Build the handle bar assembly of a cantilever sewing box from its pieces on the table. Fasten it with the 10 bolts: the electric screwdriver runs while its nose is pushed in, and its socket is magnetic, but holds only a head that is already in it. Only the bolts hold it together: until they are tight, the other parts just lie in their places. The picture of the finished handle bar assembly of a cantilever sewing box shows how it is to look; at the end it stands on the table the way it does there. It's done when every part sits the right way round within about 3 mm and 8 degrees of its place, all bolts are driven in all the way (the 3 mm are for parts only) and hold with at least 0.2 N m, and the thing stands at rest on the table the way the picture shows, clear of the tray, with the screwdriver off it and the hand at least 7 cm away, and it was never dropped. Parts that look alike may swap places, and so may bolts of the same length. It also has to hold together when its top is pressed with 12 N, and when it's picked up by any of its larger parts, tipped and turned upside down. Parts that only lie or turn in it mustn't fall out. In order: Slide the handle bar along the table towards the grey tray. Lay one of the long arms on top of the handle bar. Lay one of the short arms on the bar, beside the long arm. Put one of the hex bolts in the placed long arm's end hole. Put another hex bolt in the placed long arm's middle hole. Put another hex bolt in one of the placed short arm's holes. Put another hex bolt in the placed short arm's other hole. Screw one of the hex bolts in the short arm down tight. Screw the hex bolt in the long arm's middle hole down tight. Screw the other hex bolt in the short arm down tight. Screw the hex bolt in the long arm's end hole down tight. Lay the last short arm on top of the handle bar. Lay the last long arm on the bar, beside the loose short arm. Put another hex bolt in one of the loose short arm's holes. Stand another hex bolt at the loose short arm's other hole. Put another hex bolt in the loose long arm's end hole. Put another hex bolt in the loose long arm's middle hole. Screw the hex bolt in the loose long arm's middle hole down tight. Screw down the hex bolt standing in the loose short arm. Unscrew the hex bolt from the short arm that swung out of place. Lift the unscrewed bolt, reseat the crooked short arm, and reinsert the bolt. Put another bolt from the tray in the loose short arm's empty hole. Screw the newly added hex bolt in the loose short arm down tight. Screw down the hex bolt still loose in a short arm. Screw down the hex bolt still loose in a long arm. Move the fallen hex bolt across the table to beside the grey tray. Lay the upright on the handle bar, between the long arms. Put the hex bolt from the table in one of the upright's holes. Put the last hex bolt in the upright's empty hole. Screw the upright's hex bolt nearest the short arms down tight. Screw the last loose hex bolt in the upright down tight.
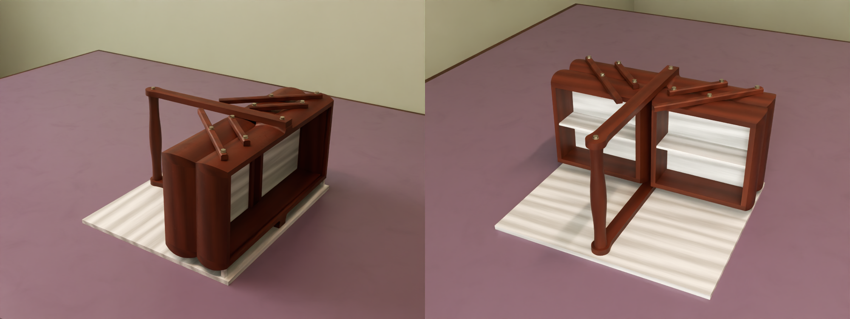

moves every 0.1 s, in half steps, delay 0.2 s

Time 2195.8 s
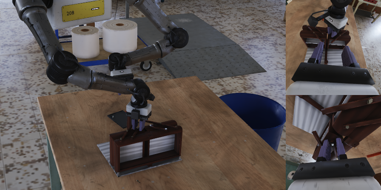C527 R506748654505600499600495498020e431669636 L490723692534538414407500463054e548686766

R501500498500380500500
R500500500500382500500e514476493
R500500500500382500500
R501500498500380500500
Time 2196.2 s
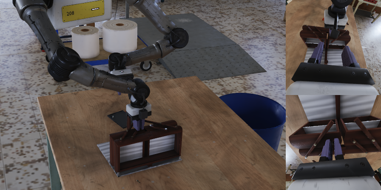C527 R506748656504600502572495569010e434663634 L490723692534538414407499463054e548686766

R500500500500382500500e514480499
R500500500500382500500
R500500500500380500500
R497500500499380502500e513482498
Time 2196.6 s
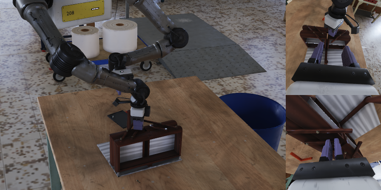C527 R505748657501600504491496600010e437659634 L490723692534538414407500463054e548685766

R499500502500380500500
R500500500500382500500
R500500500500382500500e513484501
R500500500500380500500
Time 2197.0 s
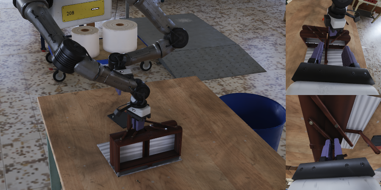C527 R503748657497600503417496555010e439656633 L490723692534538414407500463054e548686766

R501498498500380500500
R500500500500382500500e510486501
R502500501500382500500
R500498500500382500500
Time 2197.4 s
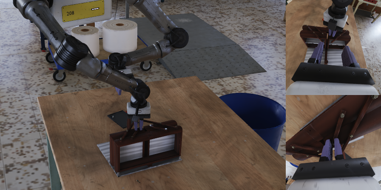C527 R502748656496600500405496469010e441653633 L490723692534538414407499463054e548686766

R500500500500380500500e509488502
R498502499500380500490
R500502500500382500500
R500502500500384500500e506492502
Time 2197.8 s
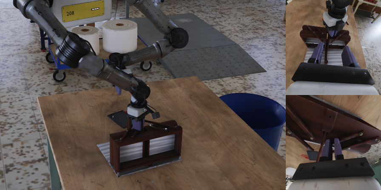C527 R503748654498600497475496403010e443651634 L490723692534538414407500463054e548686766

R500500500500420500500
hold
R500500500500494500500
hold
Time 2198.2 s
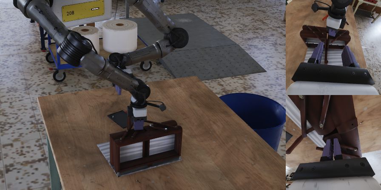C527 R504748653500600496521496402005e444650634 L490723692534538414407500463054e548686766

hold
hold
hold
hold
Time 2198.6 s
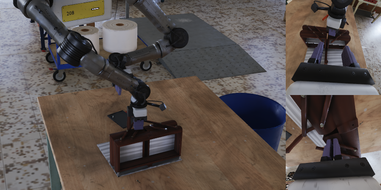C527 R504748653500600496522496402005e444650634 L490723692534538414407499463054e548686766

hold
hold
hold
R500500500500528500500
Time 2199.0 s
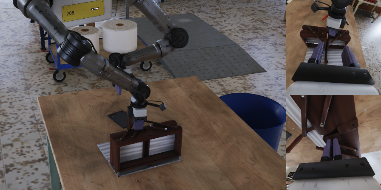C527 R504748653500600496521496402005e444650634 L490723692534538414407500463054e548686766

R500500500500576500500
R500502500500608500500e496506499
R500502500500616500500
R502502501500618500500
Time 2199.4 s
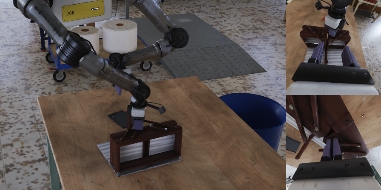C527 R503749654498600496474496404005e443651634 L490723692534538414407499463054e548686766

R502502501500620500500e493510499
R502502501500620500500
R502502501500620500500e493510499
R502502501498618499500
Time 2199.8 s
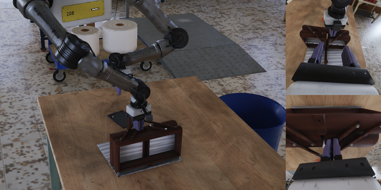C527 R502748655495600500404495471005e442653634 L490723692534538414407499463054e548686766

R503502503500618497500
R503502503501620498500e492512501
R503502503501620498500
R504502501500618500500
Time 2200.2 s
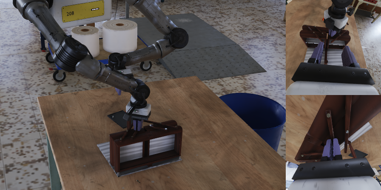C527 R503749657497600503417496556005e440655633 L490723692534538414407499463054e548686766

R504502501501620498500e489516501
R504500501500620497500
R506500500500618497500
R506500500501620498500e489518504
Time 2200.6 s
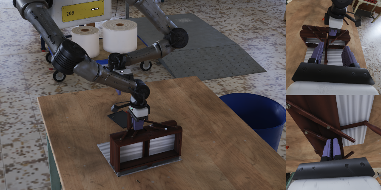C527 R504749657500600504481496598005e437658633 L490723692534538414407499463054e548686766

R506502500500620497500
R506502500498618499500
R506502500500618497500e488520505
R506502500500620497500
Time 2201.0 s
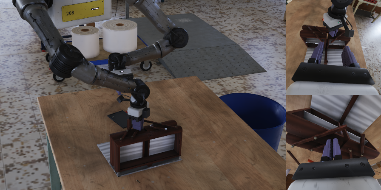C527 R505749656502600503565496576005e435663634 L490723692534538414407499463054e548686766

R505502497498620499500
R505502497498620499500e489522506
R505502497498620499500
R503502497498620499500
